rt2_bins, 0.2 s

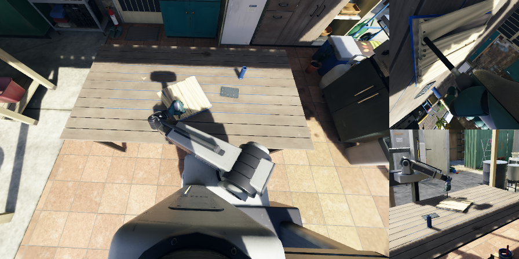R 447 235 143, 18 -98 -7, 93 19 -30, 0, tips 36 65 102, 19 32 74, 5 29 74, -8 26 69, -20 27 70. Base. Camera 9 174 884, 36 1 -93, 3 -100 0

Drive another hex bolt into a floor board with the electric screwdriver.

0 128 128 128 128 128 128 255 128 128 128 128 128 128 128 128 128 128 128 128 128 128 128 128 128 128
